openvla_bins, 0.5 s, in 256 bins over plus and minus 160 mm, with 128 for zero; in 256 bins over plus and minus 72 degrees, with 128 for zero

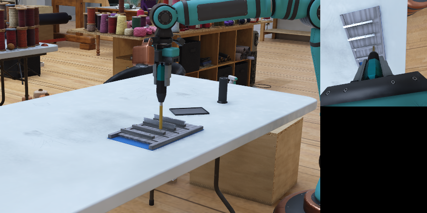R 6 -85 1815, -2 97 25, 82 16 -55, 33. Base. Camera 572, 2 -97 -25

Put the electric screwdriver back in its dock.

139 91 139 128 128 128 54 128 128 128
